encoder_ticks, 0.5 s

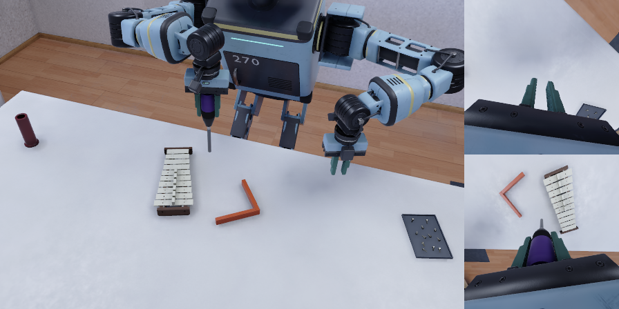R joints 133 17 -84 91 -77 100 -120, 491 -38 269, 0 -1 -100, 26 -96 1, 38. L joints 131 70 -108 123 89 -81 74, 420 332 102, -1 -1 -100, -36 93 0, 20. Torso joints 368. Base. Camera 1372 340 965, -70 -25 -67, -33 94 0
3564,2244,1096,3082,1176,3189,685,38,3540,2841,816,3445,3065,1122,2886,20,368,0,0,2048

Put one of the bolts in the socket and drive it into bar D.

3565,2244,1097,3081,1177,3190,686,1,3540,2841,815,3445,3065,1122,2887,20,368,0,-1,2048
